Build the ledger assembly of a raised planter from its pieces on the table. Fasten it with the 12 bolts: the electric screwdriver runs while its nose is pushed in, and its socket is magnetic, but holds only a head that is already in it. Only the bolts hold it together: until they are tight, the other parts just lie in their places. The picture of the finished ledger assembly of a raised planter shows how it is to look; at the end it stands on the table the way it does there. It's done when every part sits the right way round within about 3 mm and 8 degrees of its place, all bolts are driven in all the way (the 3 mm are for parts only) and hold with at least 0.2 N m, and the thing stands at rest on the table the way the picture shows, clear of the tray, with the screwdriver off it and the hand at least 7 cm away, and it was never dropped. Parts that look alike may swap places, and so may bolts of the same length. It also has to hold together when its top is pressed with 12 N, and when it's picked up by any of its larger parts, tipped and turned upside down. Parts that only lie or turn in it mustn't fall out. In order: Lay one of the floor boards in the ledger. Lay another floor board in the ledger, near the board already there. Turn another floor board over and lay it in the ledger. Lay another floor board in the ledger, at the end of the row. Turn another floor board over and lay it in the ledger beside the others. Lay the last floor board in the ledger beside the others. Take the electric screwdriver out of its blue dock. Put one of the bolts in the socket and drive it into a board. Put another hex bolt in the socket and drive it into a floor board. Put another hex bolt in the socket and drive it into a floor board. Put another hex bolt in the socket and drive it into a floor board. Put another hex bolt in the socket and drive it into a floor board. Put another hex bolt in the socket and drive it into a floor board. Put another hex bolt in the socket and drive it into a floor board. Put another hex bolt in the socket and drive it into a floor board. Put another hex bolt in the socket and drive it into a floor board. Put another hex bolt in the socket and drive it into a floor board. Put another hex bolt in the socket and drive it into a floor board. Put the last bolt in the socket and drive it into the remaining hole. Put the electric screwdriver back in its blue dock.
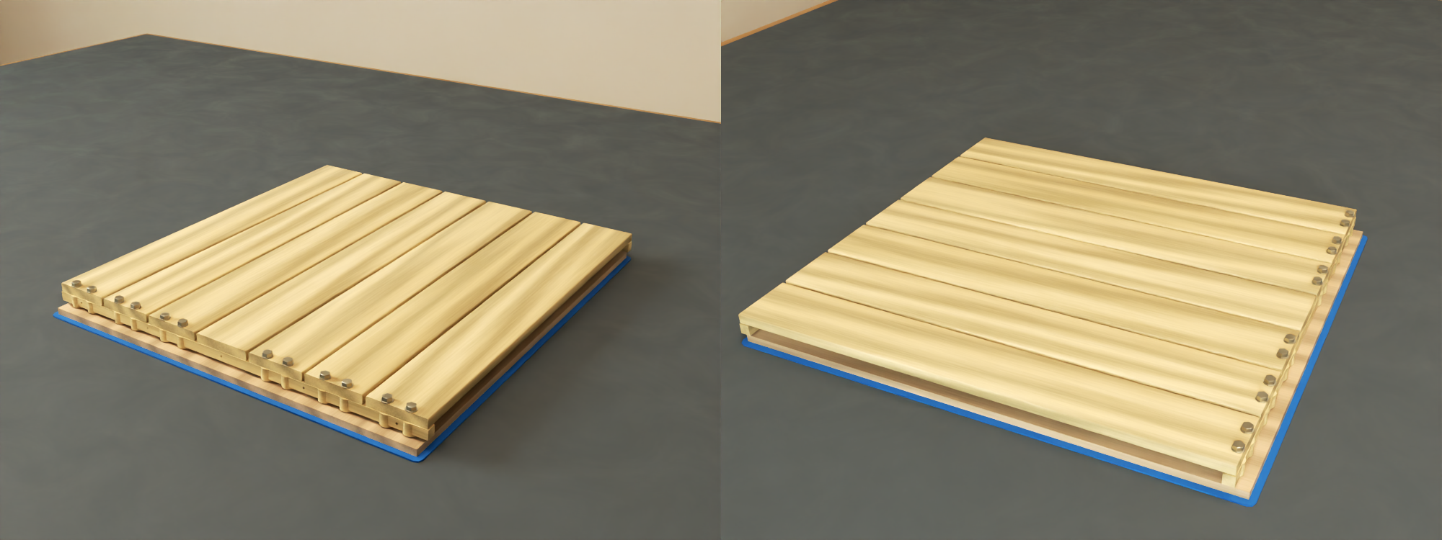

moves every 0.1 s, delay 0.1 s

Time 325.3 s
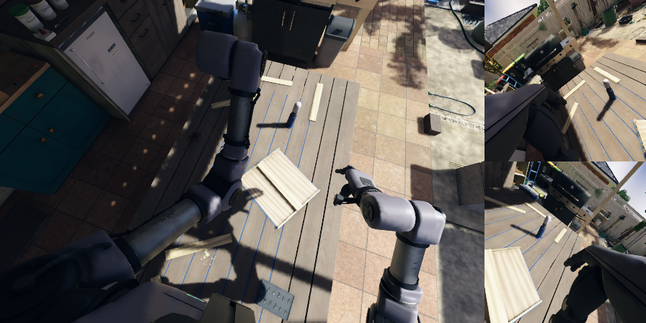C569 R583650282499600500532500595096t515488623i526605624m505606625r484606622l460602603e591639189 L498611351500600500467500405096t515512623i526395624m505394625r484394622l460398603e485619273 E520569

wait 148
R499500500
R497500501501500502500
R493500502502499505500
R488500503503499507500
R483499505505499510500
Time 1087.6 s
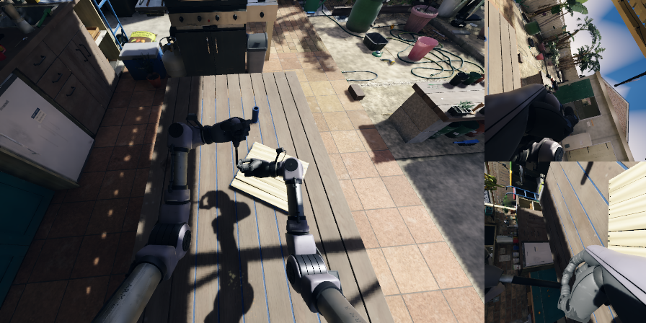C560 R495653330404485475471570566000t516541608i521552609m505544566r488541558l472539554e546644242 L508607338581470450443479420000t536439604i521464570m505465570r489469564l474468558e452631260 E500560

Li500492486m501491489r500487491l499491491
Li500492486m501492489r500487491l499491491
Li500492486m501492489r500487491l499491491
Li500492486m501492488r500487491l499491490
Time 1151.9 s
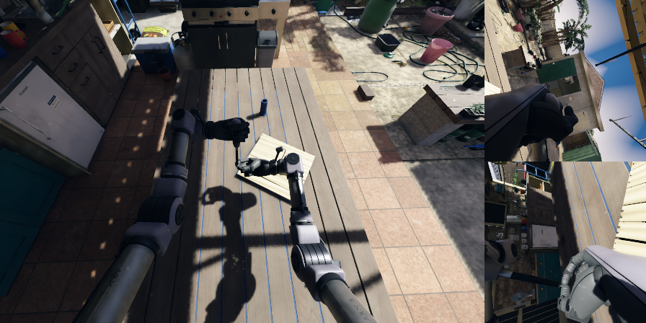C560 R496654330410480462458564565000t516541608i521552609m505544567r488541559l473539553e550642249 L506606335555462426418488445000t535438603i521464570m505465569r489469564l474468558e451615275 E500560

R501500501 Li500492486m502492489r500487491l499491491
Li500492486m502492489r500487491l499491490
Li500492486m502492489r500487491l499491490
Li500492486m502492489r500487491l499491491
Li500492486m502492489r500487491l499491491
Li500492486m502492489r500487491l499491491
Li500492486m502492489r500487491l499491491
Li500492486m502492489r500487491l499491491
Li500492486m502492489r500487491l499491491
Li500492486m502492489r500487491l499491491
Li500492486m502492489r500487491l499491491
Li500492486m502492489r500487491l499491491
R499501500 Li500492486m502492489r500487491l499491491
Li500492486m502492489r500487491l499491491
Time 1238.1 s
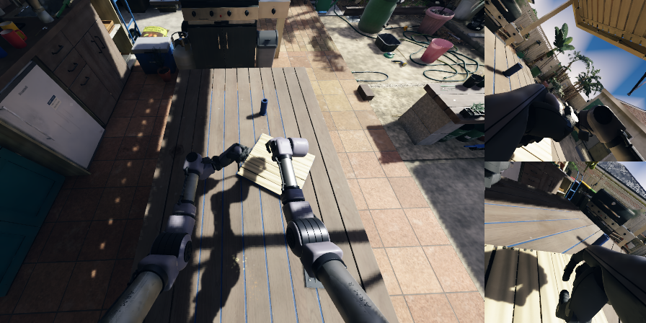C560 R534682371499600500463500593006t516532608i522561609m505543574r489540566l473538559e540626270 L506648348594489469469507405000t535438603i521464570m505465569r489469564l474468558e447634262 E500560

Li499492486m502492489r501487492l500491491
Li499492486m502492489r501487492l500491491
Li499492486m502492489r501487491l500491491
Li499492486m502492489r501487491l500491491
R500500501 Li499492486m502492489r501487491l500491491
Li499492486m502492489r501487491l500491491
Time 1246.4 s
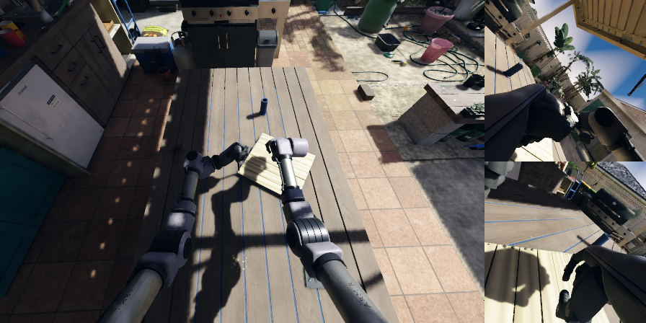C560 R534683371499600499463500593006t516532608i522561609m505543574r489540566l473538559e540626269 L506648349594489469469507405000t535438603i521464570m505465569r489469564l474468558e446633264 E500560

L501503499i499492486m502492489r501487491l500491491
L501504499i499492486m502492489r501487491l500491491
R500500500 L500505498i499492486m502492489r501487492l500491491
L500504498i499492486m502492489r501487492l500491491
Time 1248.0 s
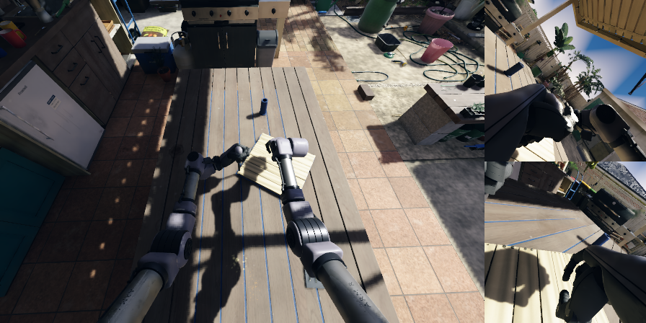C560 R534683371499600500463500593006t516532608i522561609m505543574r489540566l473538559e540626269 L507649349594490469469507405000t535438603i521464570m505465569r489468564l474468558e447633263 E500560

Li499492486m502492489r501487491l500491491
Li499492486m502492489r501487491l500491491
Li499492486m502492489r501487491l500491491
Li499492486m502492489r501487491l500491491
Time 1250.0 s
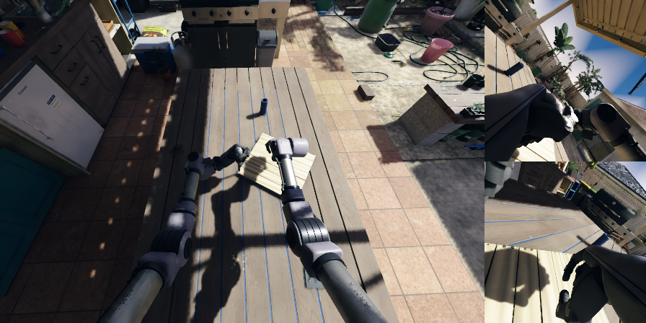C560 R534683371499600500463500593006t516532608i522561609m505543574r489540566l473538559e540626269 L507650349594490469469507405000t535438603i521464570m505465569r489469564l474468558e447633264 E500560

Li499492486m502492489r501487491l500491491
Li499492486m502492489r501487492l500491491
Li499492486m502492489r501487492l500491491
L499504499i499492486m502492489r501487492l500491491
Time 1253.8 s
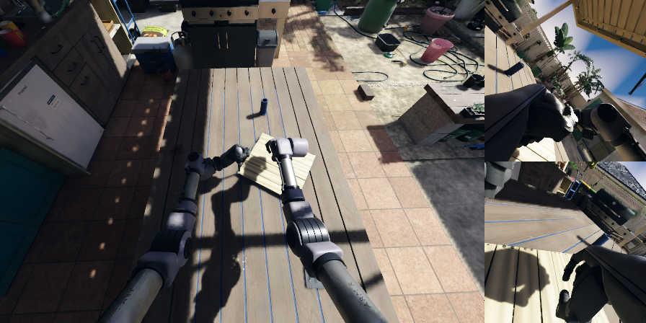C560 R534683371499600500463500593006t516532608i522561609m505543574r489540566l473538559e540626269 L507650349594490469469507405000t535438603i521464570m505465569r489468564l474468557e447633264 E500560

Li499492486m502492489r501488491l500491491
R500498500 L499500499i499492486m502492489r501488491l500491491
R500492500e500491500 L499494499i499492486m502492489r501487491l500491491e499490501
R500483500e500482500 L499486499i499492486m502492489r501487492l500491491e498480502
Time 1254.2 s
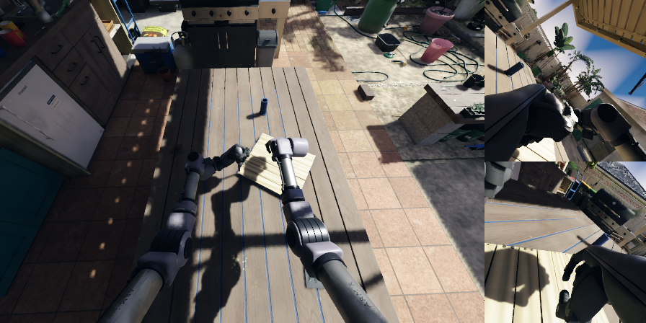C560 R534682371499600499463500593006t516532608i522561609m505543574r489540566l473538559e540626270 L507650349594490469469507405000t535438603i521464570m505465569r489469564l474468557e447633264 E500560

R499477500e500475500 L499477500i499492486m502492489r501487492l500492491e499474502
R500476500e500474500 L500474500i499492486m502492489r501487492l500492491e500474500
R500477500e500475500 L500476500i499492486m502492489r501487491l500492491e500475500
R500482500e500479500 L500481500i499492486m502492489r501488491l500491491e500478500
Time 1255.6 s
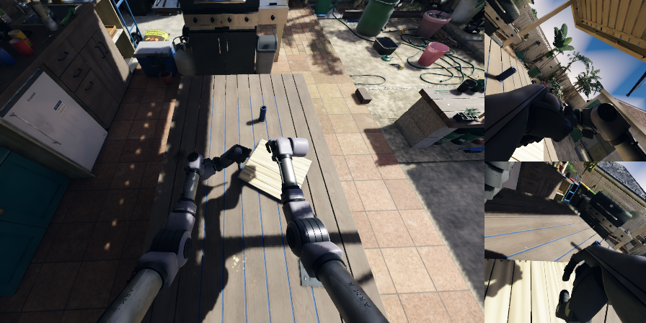C560 R537683365499600499463500593006t516532608i522561609m505543574r489540566l473538559e543627264 L510651343594489469469507405000t535438603i521464570m505465569r489469564l474468557e450634258 E500560

Li499492486m502492489r501487492l500491491
Li499492486m502492489r501487492l500491491
Li499492486m502492489r501487492l500491491
Li499492486m502492489r501487491l500492491
Li499492486m502492489r501487491l500492491
Li499492486m502492489r501487491l500492491
Li499492486m502492489r501487491l500491491
Li499492486m502492489r501487491l500491491
Li499492486m502492489r501487492l500492491
Li499492486m502492489r501487492l500492491
Li499492486m502492489r501487492l500492491
Li499492486m502492489r501487491l500491491
Li499492486m502492489r501488491l500491491
Li499492486m502492489r501488491l500492491
Li499492486m502492489r501487491l500492491
Li499492486m502492489r501487492l500492491
Li499492486m502492489r501487492l500491491
R502500495500498500500 L496498498i499492486m502492489r501487492l500491491
R507500478500492500500 L485492490i499492486m502492489r501487491l500492491
R512502461500485500500 L474487481500501501500i499492486m502492489r501487491l500492491
R514503452500482500500 L469484474i499492486m502492489r501487491l500492491
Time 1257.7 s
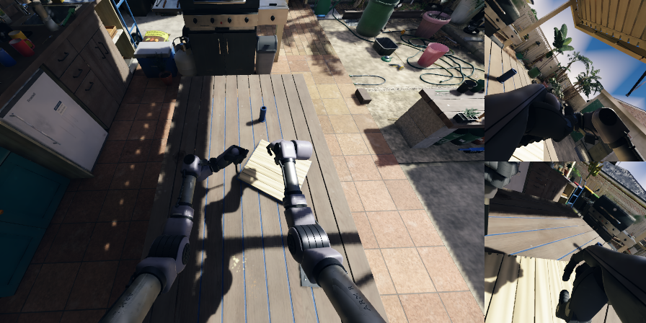C560 R539683359499600500455500589006t516532608i522561609m505543574r489540566l473538559e544631260 L506649340594489469469507405000t535438603i521464570m505465569r489469564l474468557e449637254 E500560

R516501451500481500500 L465481474501502500500i499492486m502492489r501487491l500491491
R516501453499481501500 L464479474501502500500i499492486m502492489r501487492l500491491
R516502453499481501500 L464478474501502500500i499492486m502492489r501487492l500491491
R515502452499481500500 L468481476i499492486m502492489r501487492l500492491
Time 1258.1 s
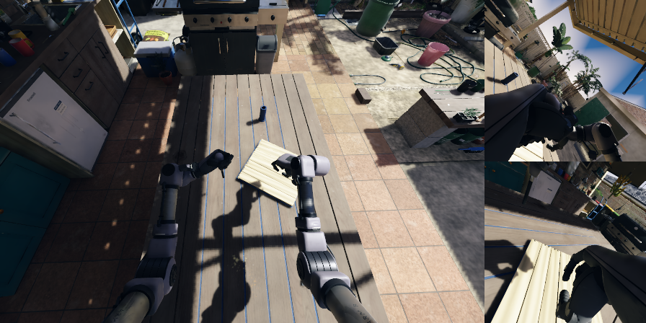C560 R546684338499600500432499573006t516532608i522561609m505543574r489540566l473538559e552643245 L490641328594491467467507406000t535438603i521464570m505465569r489468564l474468557e439645241 E500560

R515503451499481500500 L475485482i499492486m502492489r501488491l500492491
R516503451499480501500 L487492491i499492486m502492489r501488491l500492491
R516502452499480501500 L497498498i499492486m502492489r501488491l500491491
R516501453499481500500 L501499501500501500500i499492486m502492489r501487492l500491491
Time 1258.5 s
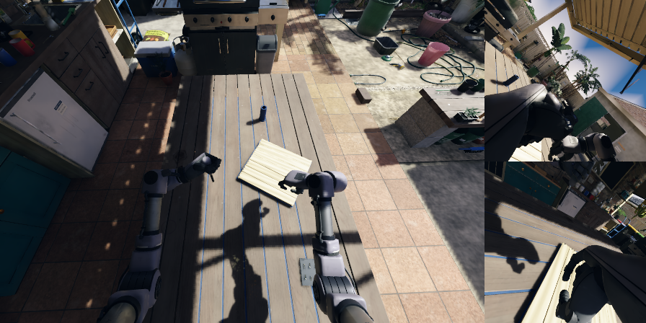C560 R553685317499600501414499551006t516532608i522561609m505543574r489540566l473538559e563649230 L482636322594490466467507406000t535438603i521464570m505465569r489469563l474468557e429647233 E500560

R515501452499481500500 Li499492486m502492489r501487492l500491491
R513502452499481501500 Li499492486m502492489r501487492l500491491
R514502451499481501500 Li499492486m502492489r501488491l500491491
R515502452499481501500 Li499492486m502492489r501488491l500491491
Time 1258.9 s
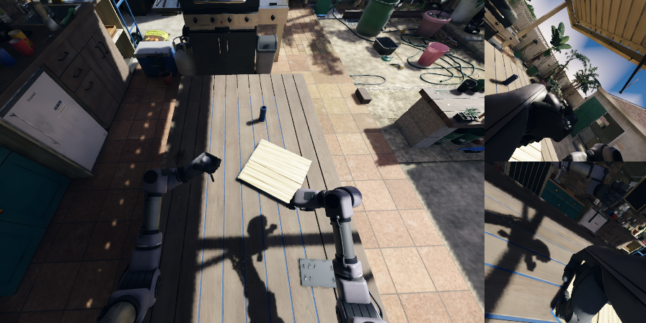C560 R560685293500600501402499522006t516532608i522561609m505543574r489540566l473538559e579650212 L482636322593490465466507406000t535438603i521464570m505465569r489468564l474468557e429647234 E500560

R516502451499481500500 Li499492486m502492489r501488491l500491491
R516502451499481500500 Li499492486m502492489r501487492l500491491
R516502451499481501500 L500500500i499492486m502492489r501487492l500491491
R516502452499481501500 Li499492486m502492489r501487492l500491491
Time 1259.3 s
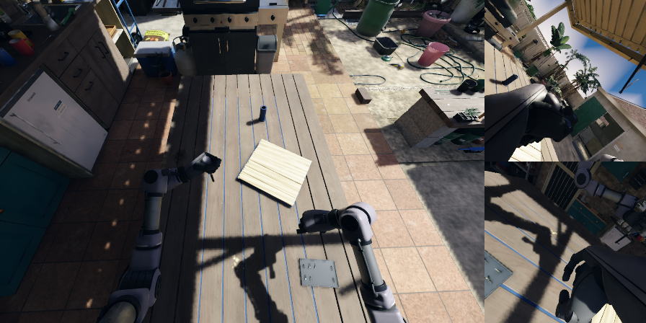C560 R567686272500600501400500493006t516532608i522561609m505543574r489540566l473538559e596644197 L482636322593490465466507406000t535438603i521464570m505465569r489468564l474468557e429647234 E500560

R516502451499481500500 Li499492486m502492489r501487492l500491491
R516502452499482500500 Li499492486m502492489r501488492l500491491
R516502452499482501500 Li499492486m502492489r501488491l500491491
R516502452499481501500 Li499492486m502492489r501488491l500491491
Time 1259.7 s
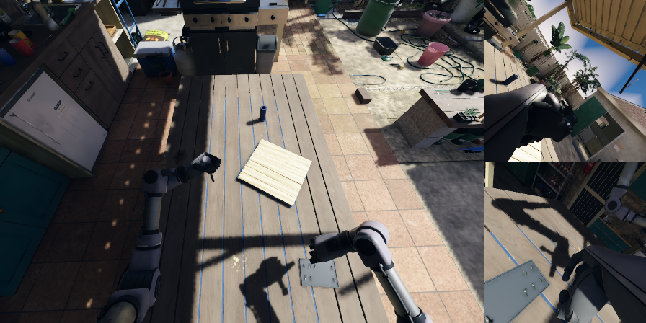C560 R573687253500600500405500469006t516532608i522561609m505543574r489540566l473538559e608634187 L482636322593490465466507406000t535438603i521464570m505465569r489468564l474468557e429647234 E500560

R516502452499481500500 Li499492486m502492489r501487491l500491491
R514502456499483500500 Li499492486m502492489r501487492l500491491
R511501464499486500500 Li499492486m502492490r501487492l500491491
R506500481500492500500 Li499492486m502492490r501487492l500491491
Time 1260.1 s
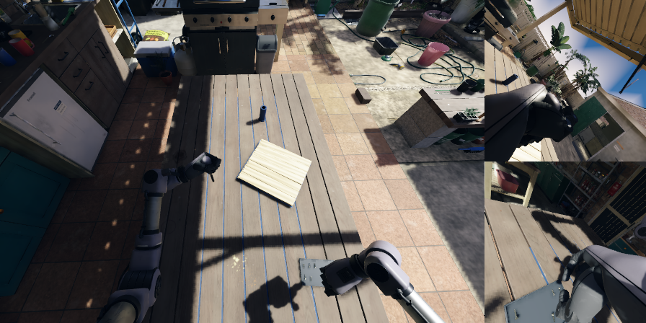C560 R579687233500600500417500445006t516532608i522561609m505543574r489540566l473538559e622617178 L482636322593490465466507406000t535438603i521464570m505465569r489468564l474468557e429647234 E500560

Li499492486m502492489r501487492l500491491
Li499492486m502492489r501488491l500491491
R500500500 Li499492486m502492489r501488491l500491491
Li499492486m502492489r501488491l500491491
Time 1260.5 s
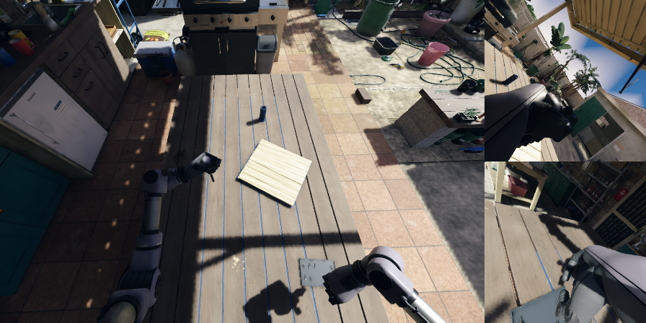C560 R580687230500600500419500441006t516532608i522561609m505543574r489540566l473538559e625612177 L482636322593490465466507406000t535438603i521464570m505465569r489468564l474468557e429647234 E500560

Li499492486m502492489r501487492l500491491
Li499492486m502492489r501487492l500491491
Li499492486m502492489r501487492l500491491 B507503497
Li499492486m502492489r501488491l500491491 B520507491
Li499492486m502492489r501488491l500491491 B534512486
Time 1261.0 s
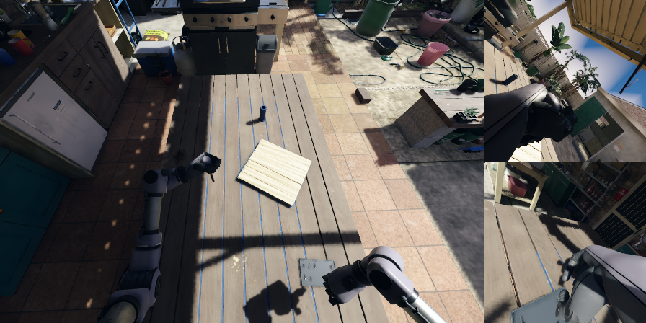C560 R580687229500600500419500441006t516532608i522561609m505543574r489540566l473538559e625611178 L482636322593490465466507406000t535438603i521464570m505465569r489468564l474468557e428647235 E500560

Li499492486m502492489r501488491l500491491 B543515483
Li499492486m502492489r501487492l500491491 B541514483
Li499492486m502492489r501487492l500491491 B532511486
Li499492486m502492489r501487492l500491491 B516506493
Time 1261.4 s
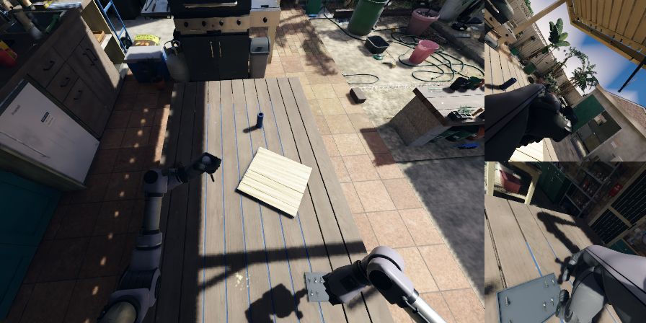C560 R579691231500600500419500441006t516532608i522561609m505543574r489540566l473538559e625615178 L481640323593490465466507406000t535438603i521464570m505465569r489469563l474468557e428651235 E500560

Li499492486m502492489r501488491l500491491
Li499492486m502492489r501488491l500491491
Li499492486m502492489r501488491l500491491
R500500502 Li499492486m502492489r501487492l500491491
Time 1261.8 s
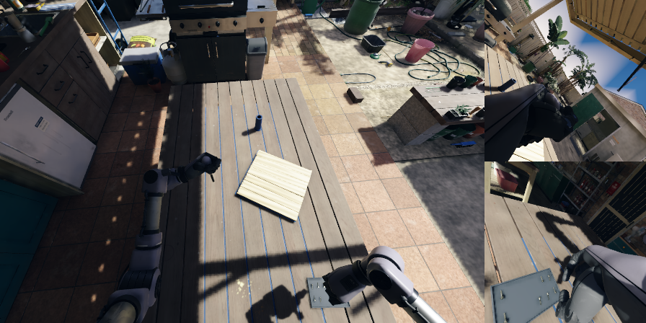C561 R583690228500600500420500440006t516532608i522561609m505543574r489540566l473538559e629614176 L484638319594490466467507406000t535438603i521464570m505465569r489469563l474468557e432649231 E500560

Li499492486m502492489r501487492l500491491
Li499492486m502492489r501487492l500491491
Li499492486m502492489r501487492l500491491
Li499492486m502492489r501488491l500491491
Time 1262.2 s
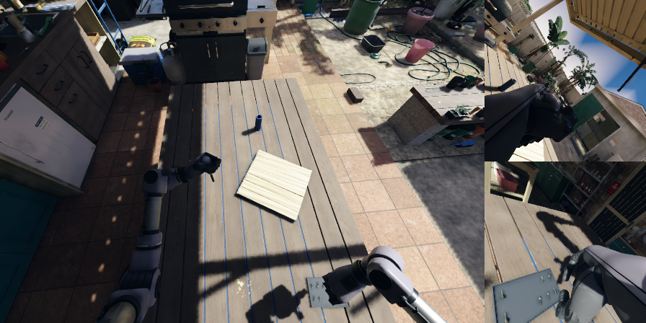C561 R583690228500600500420500440006t516532608i522561609m505543574r489540566l473538559e629614176 L484638320594490466467507406000t535438603i521464570m505465569r489468564l474468557e432649231 E500560

Li499492486m502492489r501488491l500491491
Li499492486m502492489r501488491l500491491
R500502500 Li499492486m502492489r501487492l500491491
R502513501 Li499492486m502492489r501487492l500491491
R503526502 Li499492486m502492489r501487492l500491491
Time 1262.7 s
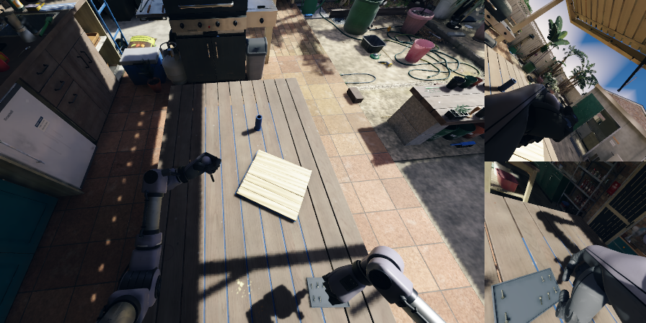C561 R583691228500600500420500440006t516532608i522561609m505543574r489540566l473538559e628614176 L484638320594490466467507406000t535438603i521464570m505465569r489468564l474468557e432649231 E500560

R502536502 Li499492486m502492489r501488492l500491491
R503540502 Li499492486m502492489r501488491l500491491
R502537501 Li499492486m502492489r501488491l500491491
R501529500 Li499492486m502492489r501488491l500491491
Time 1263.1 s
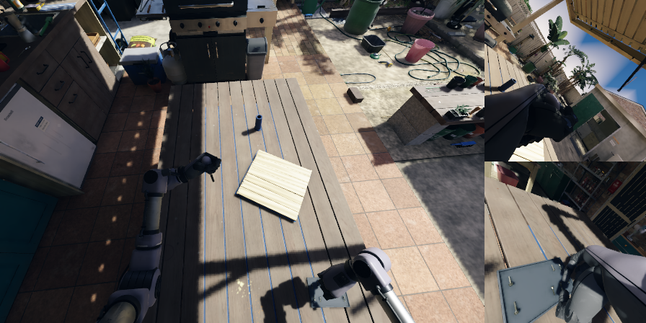C561 R585708229499600500420499440006t516532608i522561609m505543574r489540566l473538559e608634172 L484638320594490466467507406000t535438603i521464570m505465569r489469563l474468557e432649231 E500560

R501517500 Li499492486m502492489r501487492l500491491
R500506500 Li499492486m502492489r501487492l500491491
Li499492486m502492489r501487492l500491491
R500499500500500500500 Li499492486m502492489r501487492l500491491
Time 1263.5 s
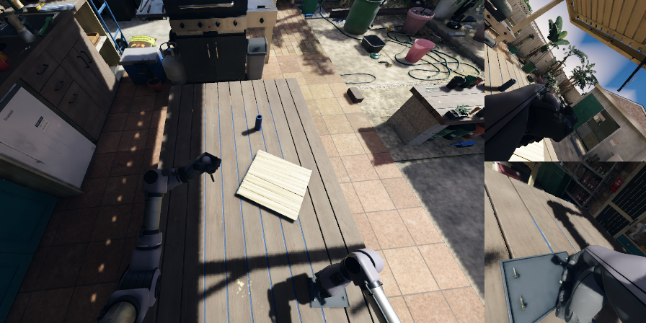C561 R585713229499600500420499440006t516532608i522561609m505543574r489540566l473538559e604638172 L484638320594490466467507406000t535438603i521464570m505465569r489468564l474468557e432649231 E500560

Li499492486m502492489r501488491l500491491
Li499492486m502492489r501488491l500491491
Li499492486m502492489r501488491l500491491
Li499492486m502492489r501487492l500491491
Li499492486m502492489r501487492l500491491
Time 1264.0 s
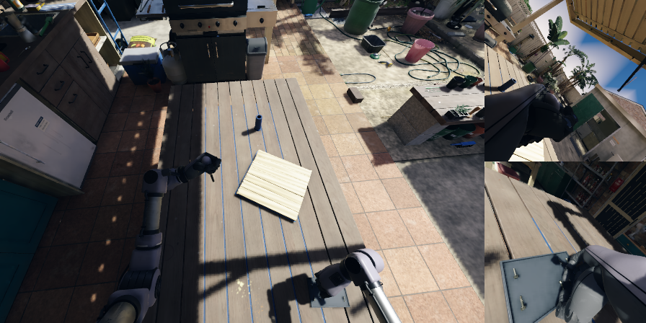C561 R585713229499600500420499440006t516532608i522561609m505543574r489540566l473538559e604637172 L484638320594490466467507406000t535438603i521464570m505465569r489469563l474468557e432649231 E500560

Li499492486m502492489r501487492l500491491
Li499492486m502492489r501488492l500491491
Li499492486m502492489r501488491l500491491
Li499492486m502492489r501488491l500491491
Li499492486m502492489r501487491l500491491
Li499492486m502492489r501487492l500491491
Li499492486m502492489r501487492l500491491
Li499492486m502492489r501487492l500491491
Li499492486m502492489r501488492l500491491
Li499492486m502492489r501488491l500491491
Li499492486m502492489r501488491l500491491
Li499492486m502492489r501488491l500491491
Li499492486m502492489r501487492l500491491
Li499492486m502492489r501487492l500491491
Li499492486m502492489r501487492l500491491
Li499492486m502492489r501488492l500491491
Li499492486m502492489r501488491l500491491
Li499492486m502492489r501488491l500491491
Li499492486m502492489r501487491l500491491
Li499492486m502492489r501487492l500491491
Li499492486m502492489r501487492l500491491
Li499492486m502492489r501487492l500491491
Li499492486m502492489r501488492l500491491
Li499492486m502492489r501488491l500491491
Li499492486m502492489r501488491l500491491
Li499492486m502492489r501487491l500491491
Li499492486m502492489r501487492l500491491
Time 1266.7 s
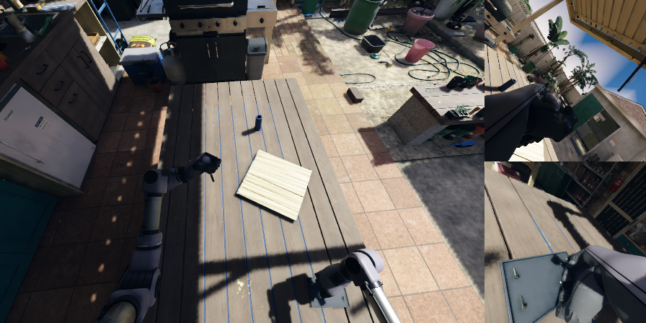C561 R585713229499600500420499440006t516532608i522561609m505543574r489540566l473538559e604637172 L484638320594490466467507406000t535438603i521464570m505465569r489468564l474468557e432649231 E500560

Li499492486m502492489r501487492l500491491
Li499492486m502492489r501487492l500491491
Li499492486m502492489r501488492l500491491
Li499492486m502492489r501488491l500491491
Li499492486m502492489r501488491l500491491
Li499492486m502492489r501488491l500491491
Li499492486m502492489r501487492l500491491
R499501500500501500500 Li499492486m502492489r501487492l500491491
R496503499500503500500 Li499492486m502492489r501487492l500491491
R495503498500505500500 Li499492486m502492489r501487492l500491491
R497502499 Li499492486m502492489r501488491l500491491
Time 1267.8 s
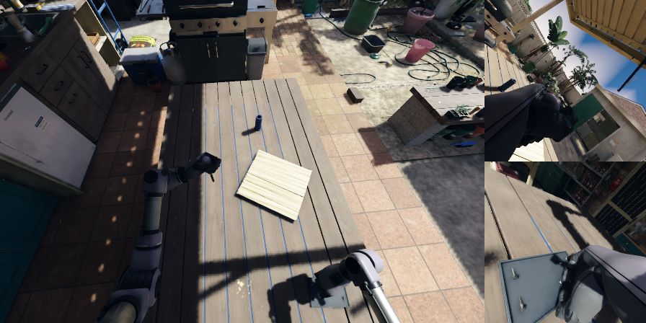C561 R584713229499600500419499442006t516532608i522561609m505543574r489540566l473538559e603638172 L484638320594490466467507406000t535438603i521464570m505465569r489468564l474468557e432649231 E500560

Li499492486m502492489r501488491l500491491
Li499492486m502492488r501488491l500491491
Li499492486m502492489r501487492l500491491
Li499492486m502492489r501487492l500491491
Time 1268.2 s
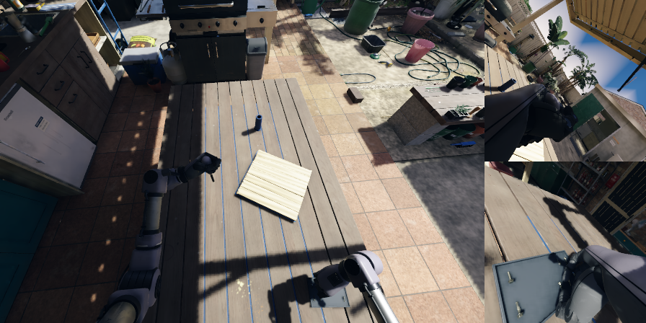C561 R583714229499600500417499444006t516532608i522561609m505543574r489540566l473538559e603637171 L484638320594490466467507406000t535438603i521464570m505465569r489468564l474468557e432649231 E500560

R500501500 Li499492486m502492489r501487492l500491491
R500503499 Li499492486m502492489r501487492l500491491
R499505499 Li499492486m502492489r501488492l500491491
R499505499 Li499492486m502492489r501488491l500491491
R500504500 Li499492486m502492489r501488491l500491491
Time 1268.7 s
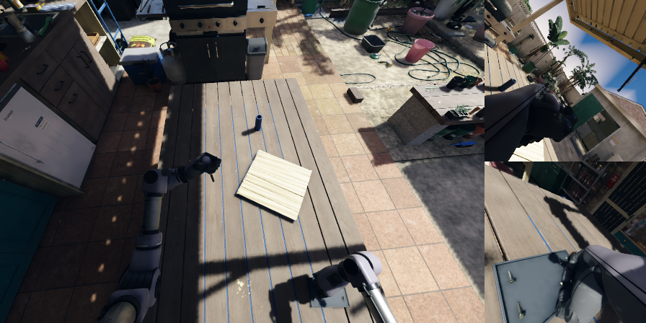C561 R583716228499600500417499444006t516532608i522561609m505543574r489540566l473538559e602638171 L484638320594490466467507406000t535438603i521464570m505465569r489468564l474468557e432649231 E500560

R500504500 Li499492486m502492489r501487491l500491491
R500500500 Li499492486m502492489r501487492l500491491
R500499500i500500501 Li499492486m502492489r501487492l500491491
Li499492486m502492489r501487492l500491491
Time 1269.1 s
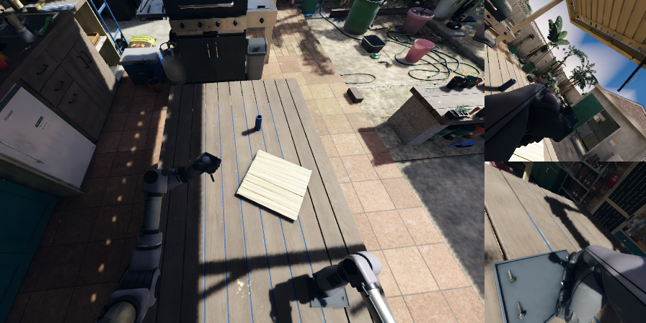C561 R583716228499600500417499444006t516532608i522561609m505543574r489540566l473538559e601639171 L484638320594490466467507406000t535438603i521464570m505465569r489468564l474468557e432649231 E500560

Li499492486m502492489r501487492l500491491
Li499492486m502492489r501488492l500491491
Li499492486m502492489r501488491l500491491
Rt500501500i500498500 Li499492486m502492489r501488491l500491491
R500501500i500498499 Li499492486m502492489r501487491l500491491
Rt500504498i500496498m500500498r500500498l500500499 Li499492486m502492489r501487492l500491491
R500502500t501506498i500495497m500500497r500500497l500500497 Li499492486m502492489r501487492l500491491
Rm500500497 Li499492486m502492489r501487492l500491491
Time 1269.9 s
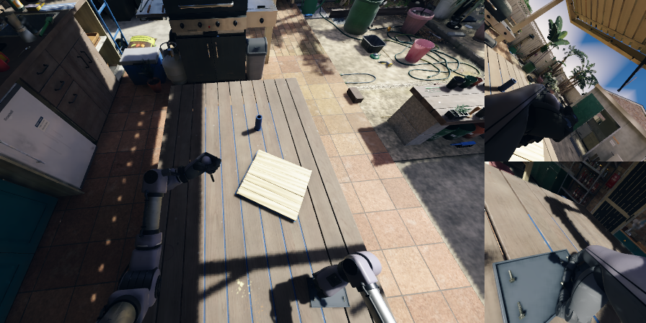C561 R583716228499600500417499444002t516534607i522558608m505544573r489540565l473538559e602638171 L484638320594490466467507406000t535438603i521464570m505465569r489468564l474468557e432649231 E500560

Rt500504499i500497499m500500497r500500497 Li499492486m502492489r501487492l500491491
Rt499497502i500503503m500500503r500500503l500500502 Li499492486m502492489r501488491l500491491
R500501500r500500503 Li499492486m502492489r501488491l500491491
R500500500t499495502i500503502 Li499492486m502492489r501488491l500491491
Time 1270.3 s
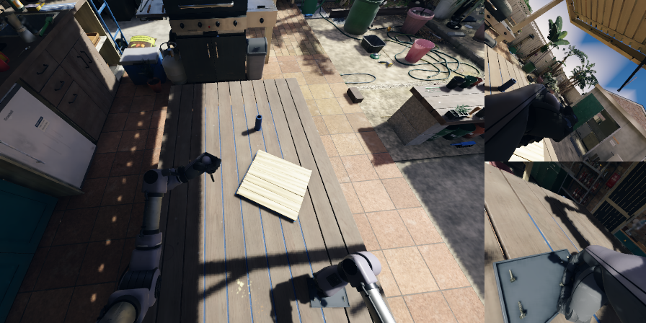C561 R583716228499600500417499444000t516537607i522556608m505543573r489540565l473538558e601639171 L484638320594490466467507406000t535438603i521464570m505465569r489469563l474468557e432649231 E500560

Rt499495503i500503502 Li499492486m502492489r501487492l500491491
Li499492486m502492489r501487492l500491491
Li499492486m502492489r501487492l500491491
Ri500502501 Li499492486m502492489r501487492l500491491
Rt500498502i500501501 Li499492486m502492489r501487492l500491491
Rt500500501i500499500 Li499492486m502492489r501488491l500491491
Rt501503499i500497499m500500499r500500499l500500499 Li499492486m502492489r501488491l500491491
R499501500t501506498i500494497m500500497r500500497l500500497 Li499492486m502492489r501488491l500491491
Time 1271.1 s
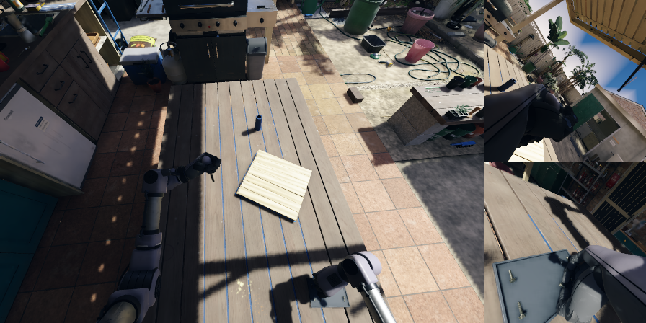C561 R583716228499600500417499444001t516535608i522558609m505544574r489540566l473538559e602638171 L484638320594490466467507406000t535438603i521464570m505465569r489469564l474468557e432649231 E500560

R499501500 Li499492486m502492489r501487492l500491491
Rt500505498m500500497r500500497 Li499492486m502492489r501487492l500491491
Ri500498500m500500497r500500497l500500498 Li499492486m502492489r501487492l500491491
R500501501m500500497l500500498 Li499492486m502492489r501487492l500491491
